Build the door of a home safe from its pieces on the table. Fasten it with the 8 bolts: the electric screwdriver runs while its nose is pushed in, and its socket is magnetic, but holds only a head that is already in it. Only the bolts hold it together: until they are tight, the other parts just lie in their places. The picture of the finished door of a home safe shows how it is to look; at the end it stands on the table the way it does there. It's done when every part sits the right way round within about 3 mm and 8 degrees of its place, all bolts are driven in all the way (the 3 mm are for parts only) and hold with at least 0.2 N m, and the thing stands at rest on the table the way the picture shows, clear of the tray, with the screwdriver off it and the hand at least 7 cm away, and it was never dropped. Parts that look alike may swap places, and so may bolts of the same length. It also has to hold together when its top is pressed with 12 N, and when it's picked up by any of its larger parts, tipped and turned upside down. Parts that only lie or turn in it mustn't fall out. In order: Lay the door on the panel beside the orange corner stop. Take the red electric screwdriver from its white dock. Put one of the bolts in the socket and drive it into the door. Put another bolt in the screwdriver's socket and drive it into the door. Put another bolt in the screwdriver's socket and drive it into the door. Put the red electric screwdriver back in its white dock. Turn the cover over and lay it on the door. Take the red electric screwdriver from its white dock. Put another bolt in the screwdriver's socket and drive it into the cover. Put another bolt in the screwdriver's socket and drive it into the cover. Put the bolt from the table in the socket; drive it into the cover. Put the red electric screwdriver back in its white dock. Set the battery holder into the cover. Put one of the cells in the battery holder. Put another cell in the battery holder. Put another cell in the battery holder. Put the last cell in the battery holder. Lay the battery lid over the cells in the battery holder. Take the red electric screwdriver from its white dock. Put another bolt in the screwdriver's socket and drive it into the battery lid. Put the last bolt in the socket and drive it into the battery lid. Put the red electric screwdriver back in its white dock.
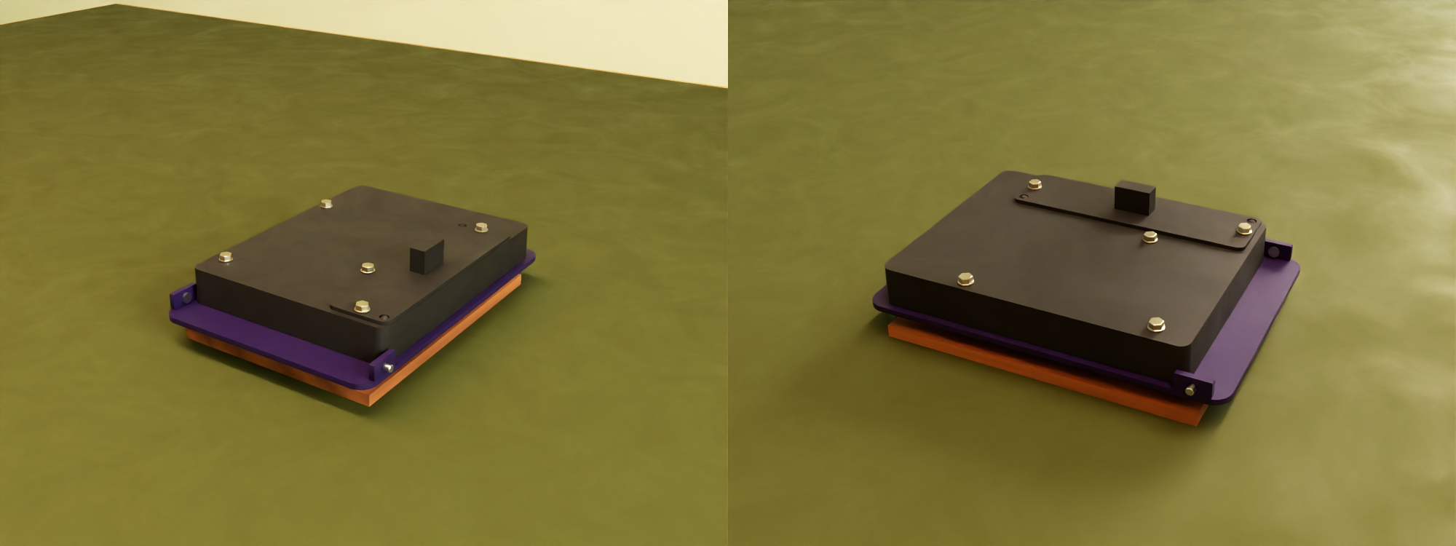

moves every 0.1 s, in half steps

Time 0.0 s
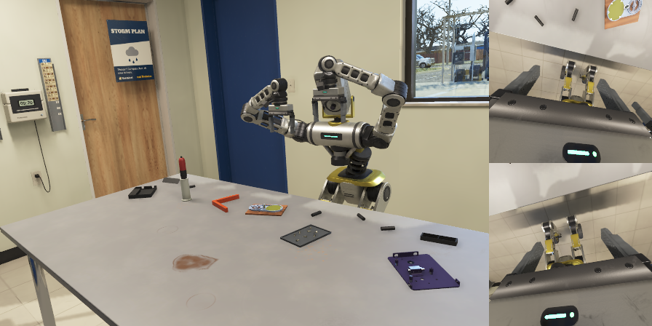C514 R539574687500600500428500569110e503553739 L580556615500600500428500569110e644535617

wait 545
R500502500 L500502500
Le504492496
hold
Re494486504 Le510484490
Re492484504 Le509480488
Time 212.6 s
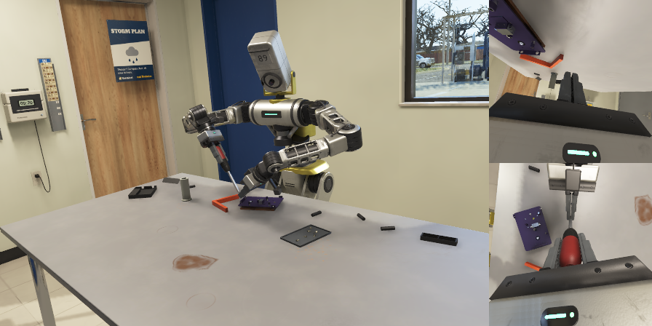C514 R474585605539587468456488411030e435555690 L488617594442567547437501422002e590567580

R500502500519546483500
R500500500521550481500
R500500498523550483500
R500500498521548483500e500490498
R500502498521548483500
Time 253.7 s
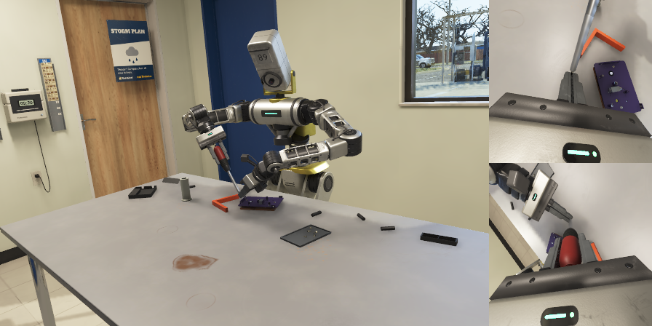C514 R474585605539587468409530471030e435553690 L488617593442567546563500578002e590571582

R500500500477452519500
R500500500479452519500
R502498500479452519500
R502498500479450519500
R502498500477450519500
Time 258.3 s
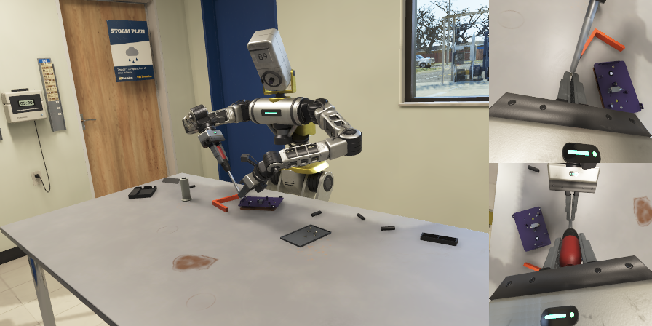C514 R474585605539586468459485410030e435556690 L488617593442567546563500578003e590571582

hold
hold
R500496500
R500494502
R498490504500500502500 L502500498
R499488512502500504500 L508498496
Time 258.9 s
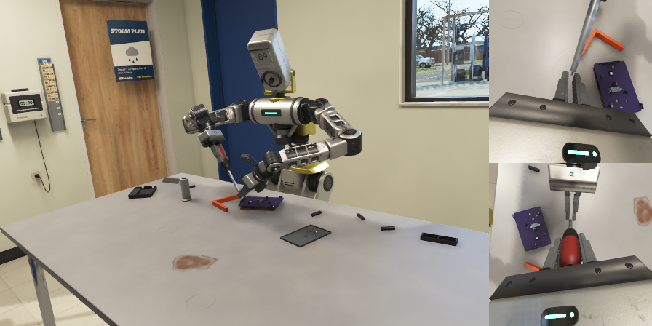C514 R474585605538586468459485410030e435555690 L488617593442567546563500578010e590571582

R505490522506500508500 L517494487498502498505
R518498537513500513500 L531492475496502494500
R530508551519500523500 L544492460489500488500
R543520564525500531500 L561496445485500481500
R551530570530500533500 L575498434479500473500
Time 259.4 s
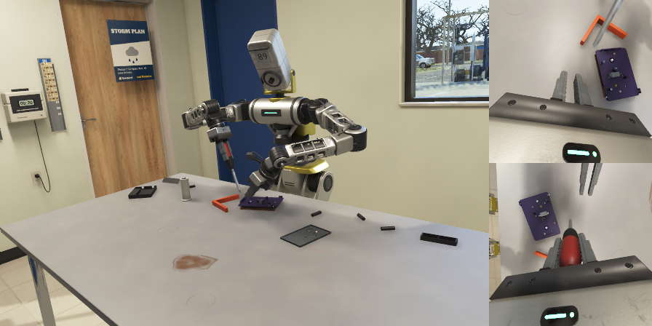C514 R480586616523595480461490409030e435550689 L498615585448575542563500577015e595567582

R547534564527500531500 L585502428475500469500
R540536552523500527500e523482469 L589506426472500465503e524466501
R530538539517500519500 L591506424470500463500
R519536525511500512500 L588504422470500463505
R509534512506500504500 L588504422470500465500
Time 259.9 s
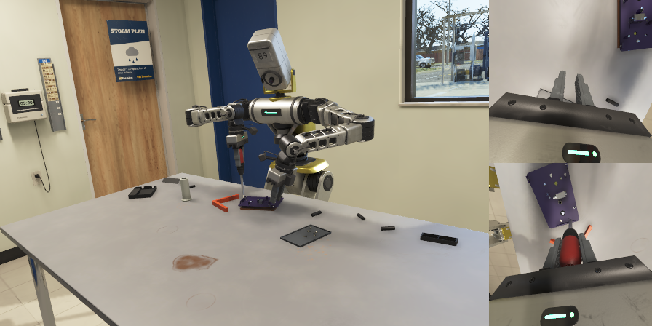C514 R489596629501600498462499408030e440547683 L521616565475595520563500578020e601559582

R504526502 L583504426472500467500
R502518498 L575502434477500469500
R500510500 L560500449481500475500
L542500466485500483500
R500498500500500502500 L525500481492500490500
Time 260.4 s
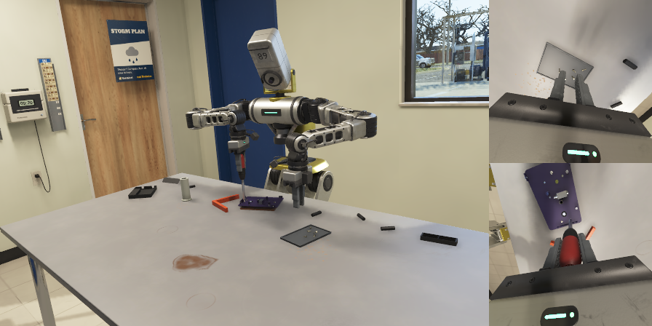C514 R490601629501600499462500408030e441550682 L538616551497600502563500578020e604557582

R500498500 L510498492
hold
L500500500
hold
hold
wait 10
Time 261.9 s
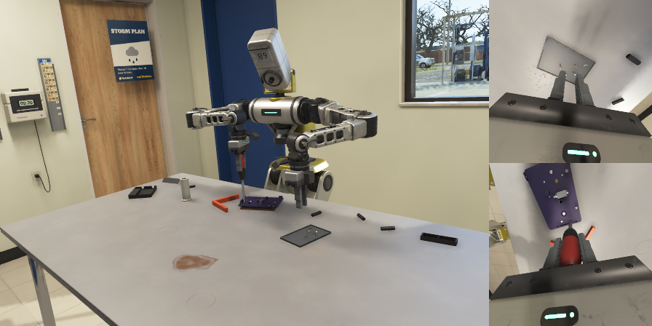C514 R490601629500600500462500408030e441550682 L540616549500600500563500578020e604557583

hold
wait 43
R502500500
R502502500
R502504500
R502504500
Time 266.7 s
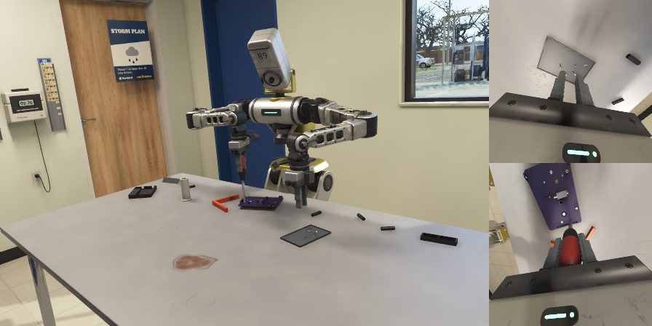C514 R490601629500600500462500408030e441550682 L540616549500600500563500578020e604557583

hold
R500500500
hold
R500500500
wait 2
R500498498
hold
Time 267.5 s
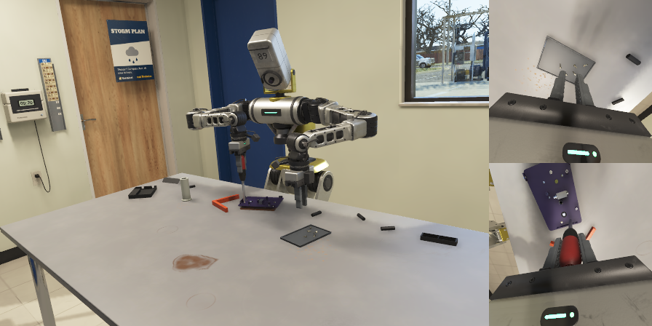C514 R490602629500600500462500408030e441550682 L540616549500600500563500578020e604557583

hold
R500500500
R500502500
R500504500
hold
hold
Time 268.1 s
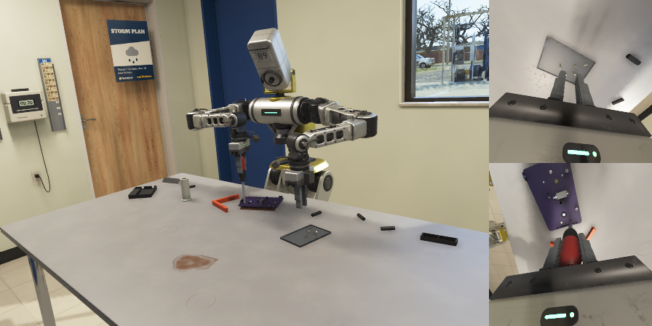C514 R490603629500600500462500408030e441551682 L540616549500600500563500578020e604557583

hold
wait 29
R500500500
R502502500
R502506500
R502508500
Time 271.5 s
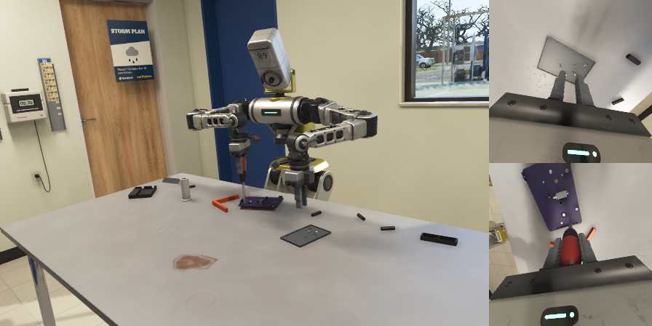C514 R490603629500600500462500408030e441551682 L540616549500600500563500578020e604557583

R500508500
R500510500
R500510500
R500510498
hold
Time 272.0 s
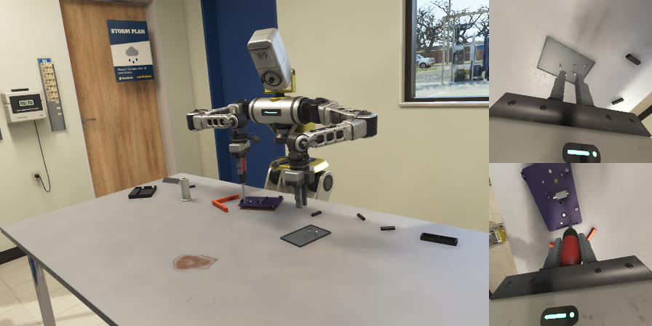C514 R490604629500600500462500408030e441551682 L540616549500600500563500578020e604557583

R500508500
R500508500498500498500
hold
hold
hold
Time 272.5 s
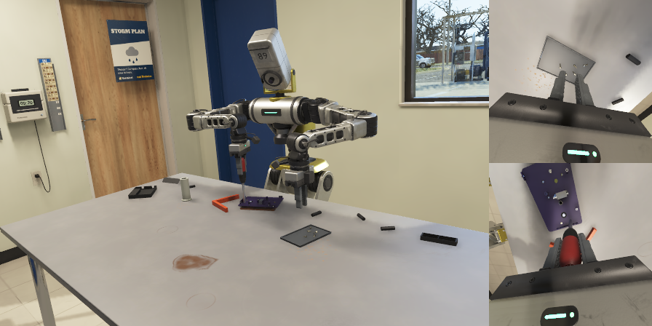C514 R490604629500600500462500408030e441552682 L540616549500600500563500578020e604557583

hold
hold
R502508500
hold
hold
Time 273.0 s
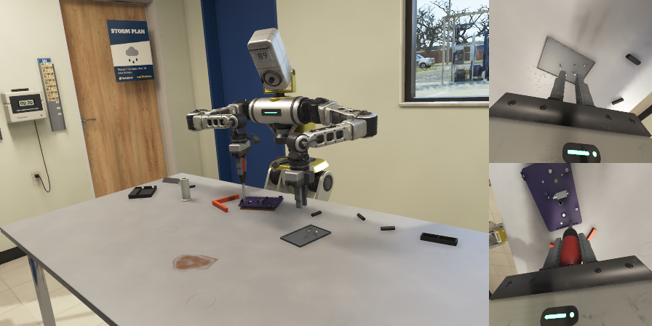C514 R490604629500600500462500408030e441552682 L540616549500600500563500578020e604557583

hold
R500508498
hold
hold
R502508500
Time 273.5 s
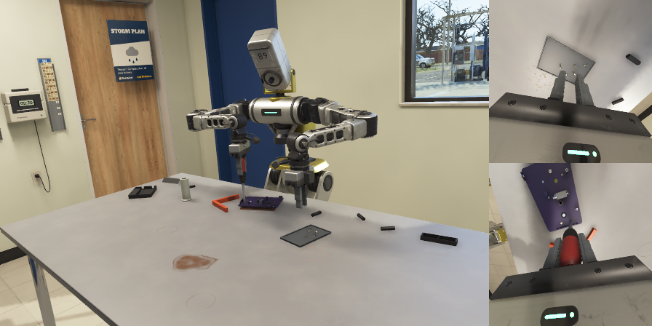C514 R490605629500600500462500408030e441552682 L540616549500600500563500578020e604557583

hold
hold
hold
R500508498
hold
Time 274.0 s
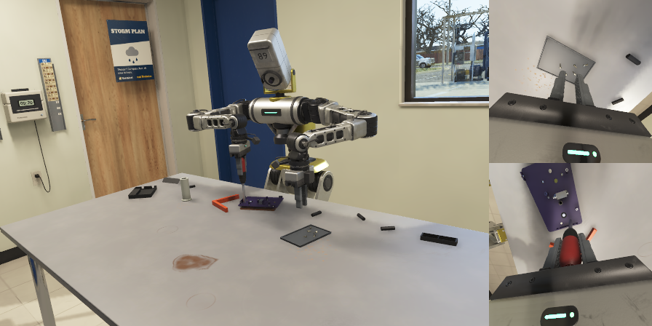C514 R490605629500600500462500408030e441552682 L540616549500600500563500578020e604557583

hold
R502508500
hold
hold
R500508498
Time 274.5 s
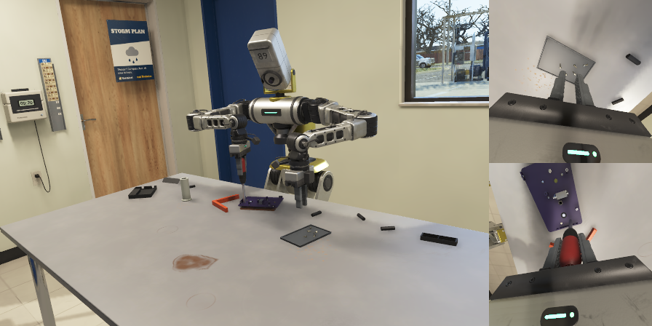C514 R490605629500600500462500408030e441552682 L540616549500600500563500578020e604557583

hold
hold
hold
hold
hold
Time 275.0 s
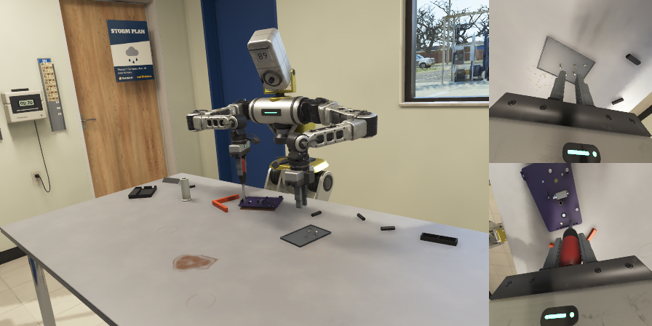C514 R490605629500600500462500408030e441552682 L540616549500600500563500578020e604557583

hold
hold
R502502500
R502498500
R502496500498496500500
R500496500500492498500
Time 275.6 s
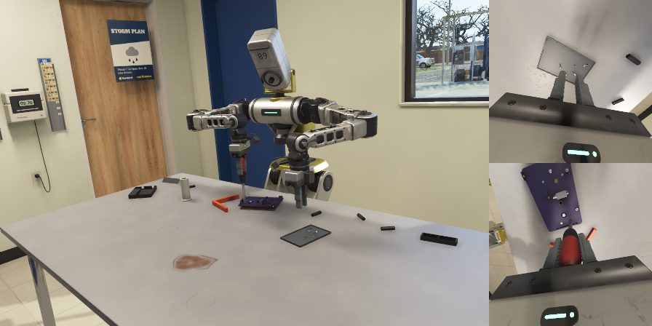C514 R490604629500600499463499407030e441552682 L540616549500600500563500578020e604557583

R500494498500494498500
R500490500
R502488500
R502488500
hold
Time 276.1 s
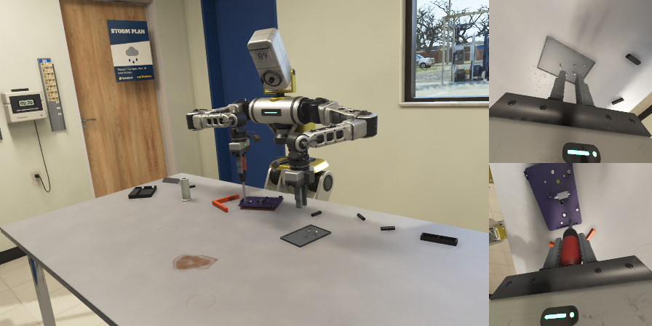C514 R490603629501600499465500406030e441551682 L540616549500600500563500578020e604557583

hold
hold
hold
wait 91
R498490500
R496478502
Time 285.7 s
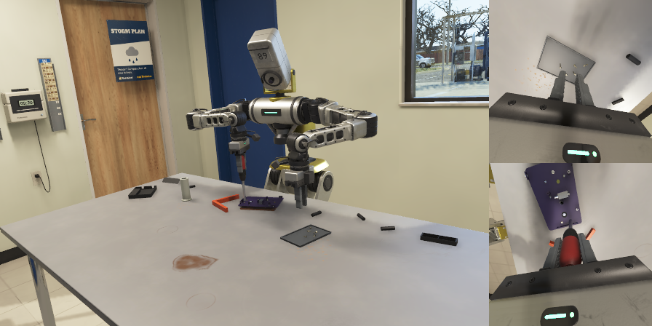C514 R490601629501600499465500406030e441551682 L540616549500600500563500578020e604557583

R488466507500504500500
R477458515500510500500
R457454526500518500500e474470537
R440456537500524502500 Le500494498
R424462546500530500500
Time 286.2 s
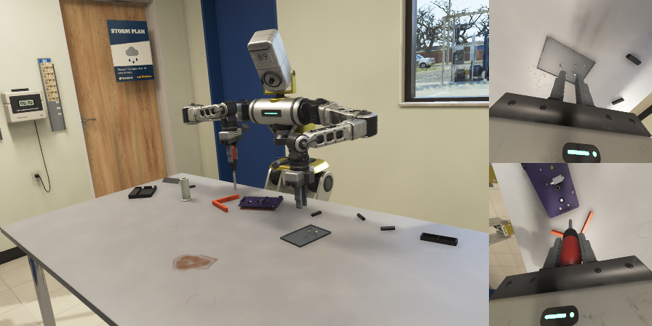C514 R480591635500600499452499412030e436545690 L540616549500600500563500578020e604556582

R414470550500534500500
R408474554502534500500
R408476554502534500500e470488586
R408476554500536500500
R408476552500536500500
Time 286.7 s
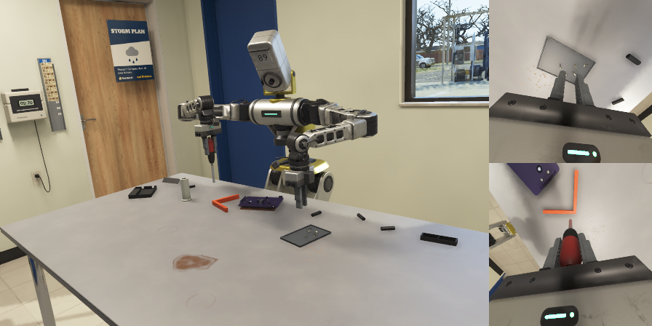C514 R455584649500600499426500433030e426543712 L540616549500600500563500578020e604556582

R410474552500536500500
R410472552500536502500
R410472554500536502500e497490568
R410474552502534500500
R418482548502532500500
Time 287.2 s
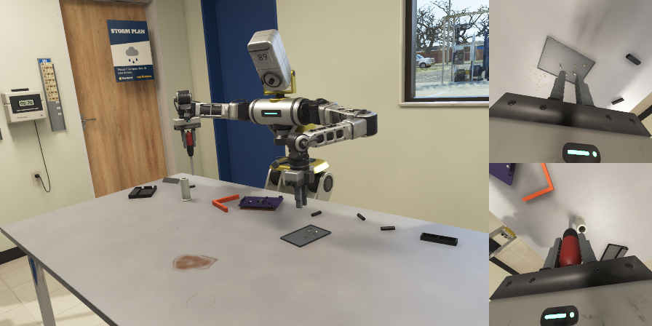C514 R431577663500600500408500460030e424542731 L540616549500600500563500578020e604556582

R430490539500526500500
R449498528500520502500
R469504519500514502500
R484510511 L500500500
R494510502
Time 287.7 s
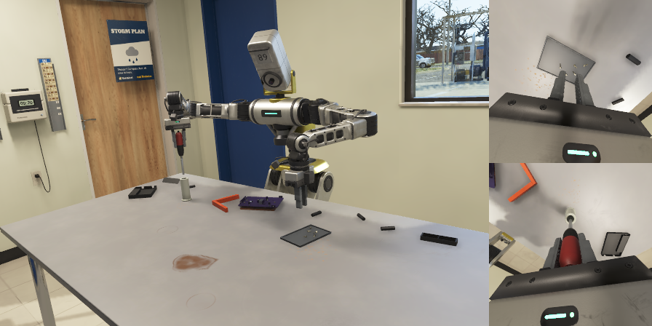C514 R421578669500600499404499473030e425543739 L540616549500600500563500578020e604556582

R500506500
hold
hold
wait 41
R500506500
R502516500
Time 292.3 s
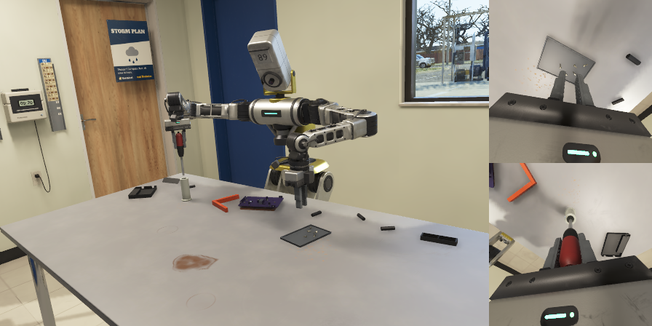C514 R421579669499600499404499472030e425544739 L540616549500600500563500578020e604556582

R502532500e500506506
R500546500
R500558500
R500568500
R500570500
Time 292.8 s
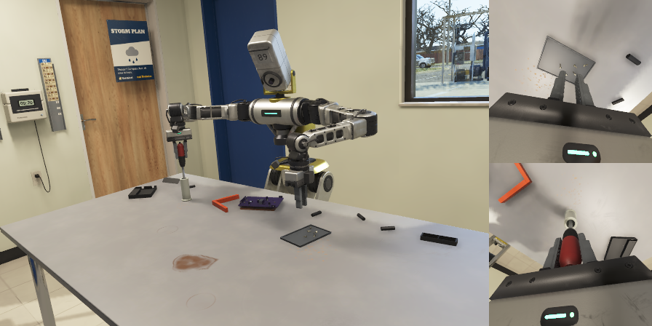C514 R421593669500600499404499472030e425548740 L540616549500600500563500578020e604556582

R500568502
R500556502
R500542500
R500526500
R500514500
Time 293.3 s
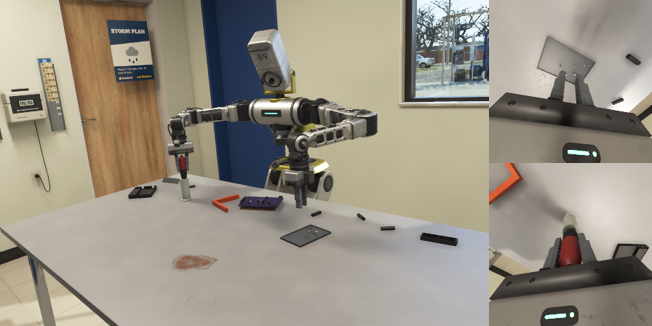C514 R421606669500600499404499472030e425553741 L540616549500600500563500578020e604556582

R500506500
hold
R502500500
hold
hold
hold
R502500500500500498500
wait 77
R502502500500500500518
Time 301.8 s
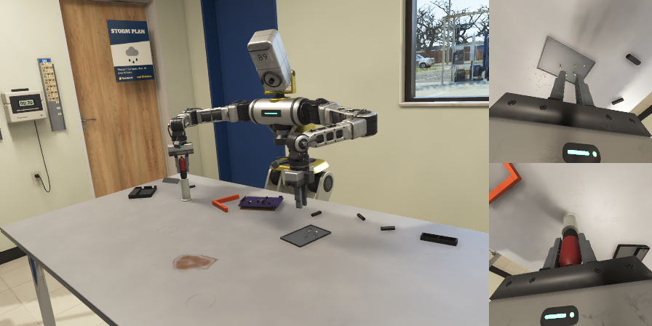C514 R421607669499600499404499473030e425553741 L540616549500600500563500578020e604556582

hold
hold
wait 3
R500498500
R500494500
R500486500
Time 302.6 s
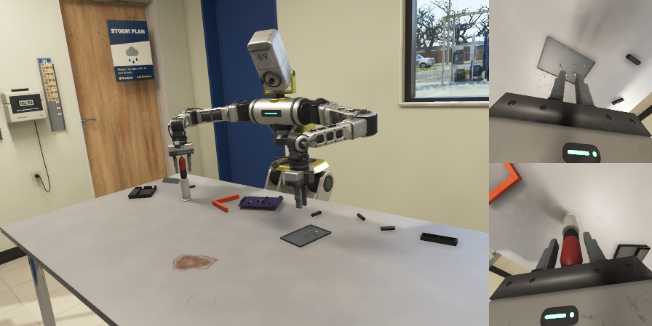C514 R421607669500600499404499473048e425553741 L540616549500600500563500578020e604556582

R500470500e500482500
R500452502 Le500502500
R500430500e500474496
R500418502 Le500510500
R494418504500502500500e500466496
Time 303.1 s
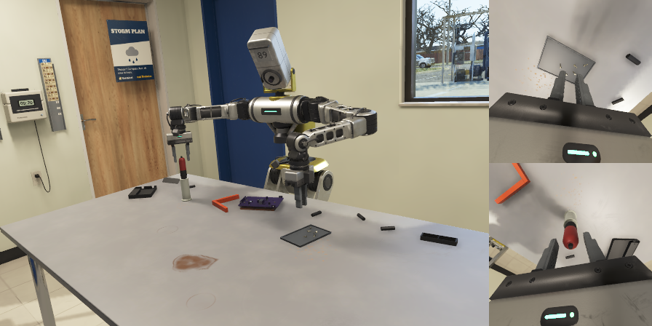C514 R421592669499600499404499472048e425548741 L540616549500600500563500578020e604555582

R485442513502502498495
R469468523500504500500
R458504534500506500494
R446532543500508500500
R438552549500510500496
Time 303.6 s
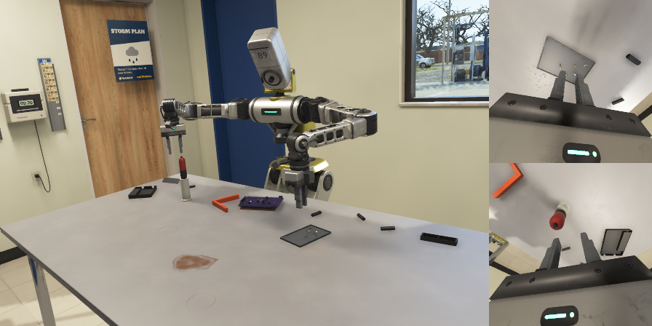C514 R412587676500600499403500477039e426546746 L540616549500600500563500578020e604555582

R434562553502512502500
R435562555502510502496
R435562555500510500500
R435564555500510500495
R435564555500510502500
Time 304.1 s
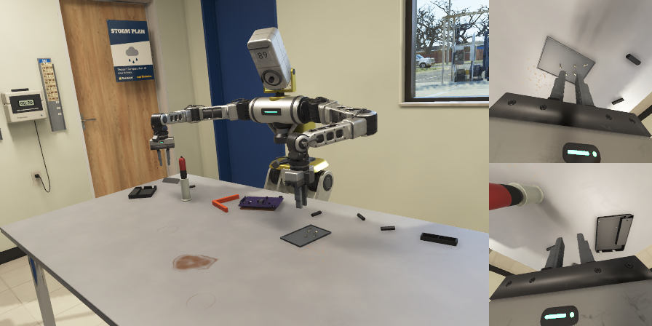C514 R395604690500600500401500487026e428551754 L540616549500600500563500578020e604555582

R434562553500510502496
R434562553500510502500
R436560553500510502496
R446558547500508502500
R456556536500508502500e496510490
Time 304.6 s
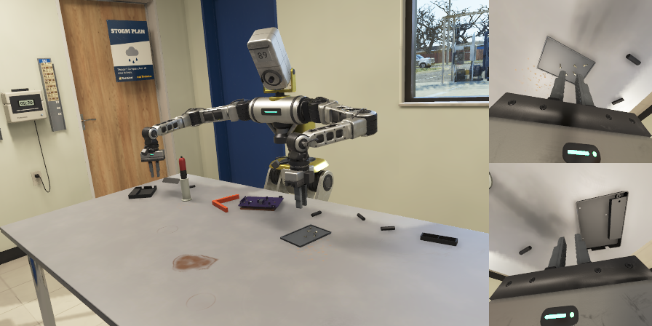C514 R378620704499600500400499495018e429555755 L540616549500600500563500578020e604555582

R471554523
R481546513
R492538506500502500500
R498532502
R502522498
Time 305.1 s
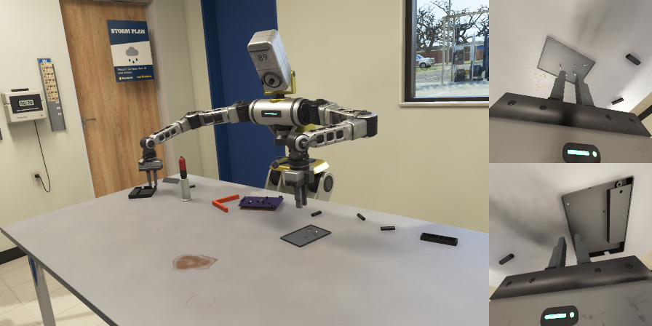C514 R373632708499600500400499498018e428559752 L540616549500600500563500578020e604557582

R502514498
R500508500
hold
hold
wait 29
R500502500
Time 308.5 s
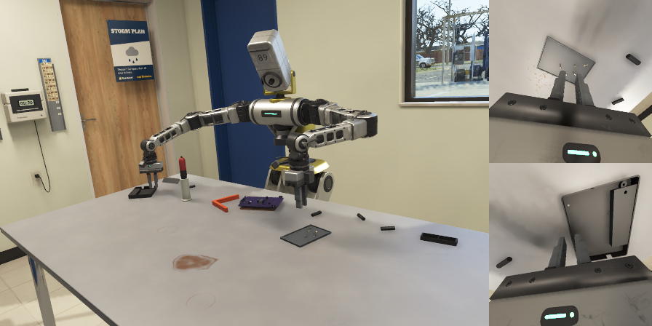C514 R373634707498600500400498498018e428559752 L540616549500600500563500578020e604557582

R500506500
R498512500500500498500
R498520500
R500522500500500498500
R500518500
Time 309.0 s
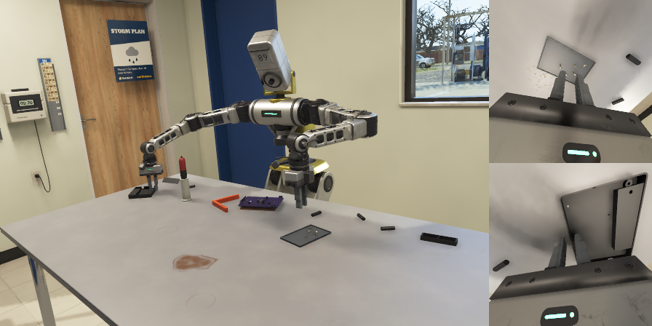C514 R373638708500600500400500499018e427561750 L540616549500600500563500578020e604557582

R500510500
hold
hold
R500500500500500500482
hold
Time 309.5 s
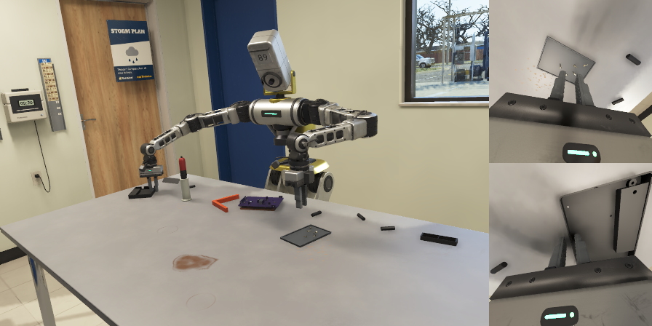C514 R373639708500600500400500498006e427562749 L540616549500600500563500578020e604557582

hold
hold
hold
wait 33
R500498500 L498498502
R500490500 L490492510504500506500
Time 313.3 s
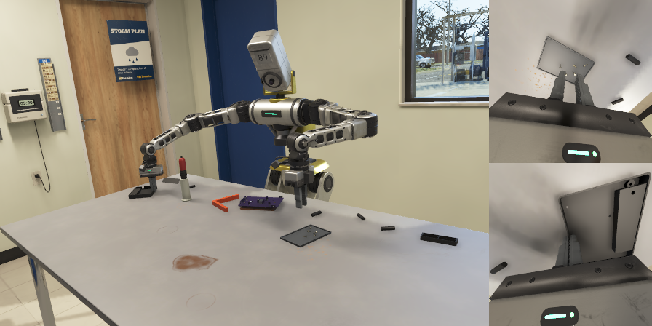C514 R373639707499600500400499498001e427561750 L540616549500600500563500578020e604557582

R500476500 L477484521511502512500
R500456498498498498500 L464476534519502519500
R502438492 L450466548527502527503
R507424480494496494500 L439454561534502534500e498494500
R510414467490494492500 L429444567538502538496
